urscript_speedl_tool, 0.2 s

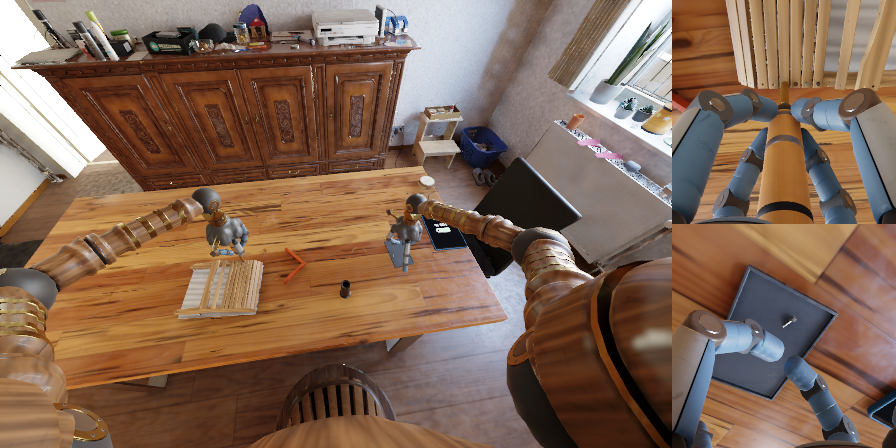R 310 958 623, 0 100 0, 100 0 -6, 8, tips 0 -14 163, 146 0 157, 0 14 163, -144 0 160. L -408 819 513, 0 100 1, -68 0 -74, 24, tips 0 23 178, 22 1 177, 0 -21 178, -22 1 177. Base. Camera 992, 0 79 62, 100 0 0

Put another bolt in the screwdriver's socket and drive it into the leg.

speedl(in_tool([0.003, -0.001, 0.002, 0.00, 0.00, 0.00]), a=5) # right
rq_move(244) # right
set_thumb([0.000, 0.000, 0.000]) # right
set_index([0.000, 0.000, 0.000]) # right
set_middle([0.000, 0.000, 0.000]) # right
set_ring([0.000, 0.000, 0.000]) # right
speedl(in_tool([-0.003, 0.000, -0.073, 0.00, 0.00, 0.00]), a=5) # left
rq_move(243) # left
set_thumb([0.000, 0.000, 0.000]) # left
set_index([0.000, 0.000, 0.000]) # left
set_middle([0.000, 0.000, 0.000]) # left
set_ring([0.000, 0.000, 0.000]) # left
set_base([0.000, 0.000, 0.00])
